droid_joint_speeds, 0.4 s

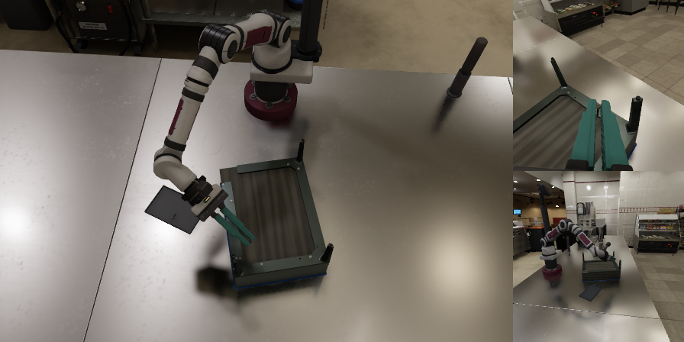R joints 24 54 76 50 80 47, 565 -21 172, 47 75 -46, 77 -61 -21, 6. Camera 981 36 1108, -54 -5 -84, -8 100 0

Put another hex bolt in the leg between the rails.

[-0.04, 0.22, 0.19, 0.72, -0.19, -0.96, 1.00]
